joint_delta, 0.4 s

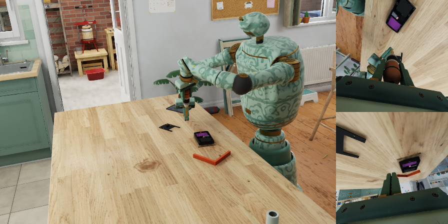R joints 70 46 -78 106 97 -48 -12, 510 -68 846, 20 70 -68, -96 27 0, 2. L joints 99 21 -76 81 135 -102 17, 535 12 1006, -11 -40 -91, 96 21 -21, 35. Torso joints 260. Base. Camera 1097 1550 1566, -26 -89 -37, -95 31 -6

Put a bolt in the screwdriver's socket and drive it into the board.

R501500500499501499500498 L498500500500499502499465 B500500500
